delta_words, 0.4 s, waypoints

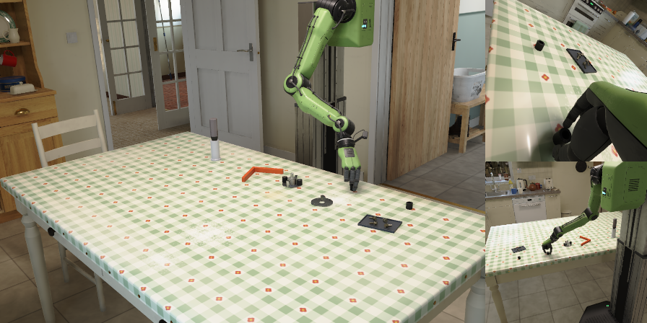R 368 667 1663, 0 100 0, 2 0 -100, 16, tips 15 25 125, 15 69 126, 7 44 74, -10 40 66. Base. Camera 686, -2 32 95, 100 5 0

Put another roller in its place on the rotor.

R close 16t499508500i500491500m500500500r500500500 B500500500
